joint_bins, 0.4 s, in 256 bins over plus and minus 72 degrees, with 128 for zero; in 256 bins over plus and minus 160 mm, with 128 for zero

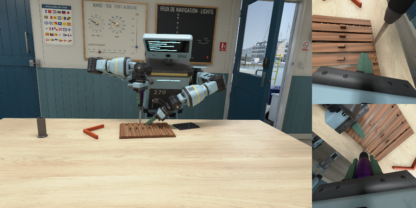R joints 144 52 -97 127 106 -90 14, 406 -209 917, -1 0 -100, 86 -50 -1, 34. L joints 126 9 -113 94 120 -23 142, 441 -156 789, -13 -73 -67, -98 18 0, 0. Torso joints 310. Base. Camera 1620 -242 1194, -97 11 -23, 10 99 4

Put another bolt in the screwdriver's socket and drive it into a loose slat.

127 128 127 128 126 129 128 0 128 128 128 128 128 128 128 1 128 128 128 128
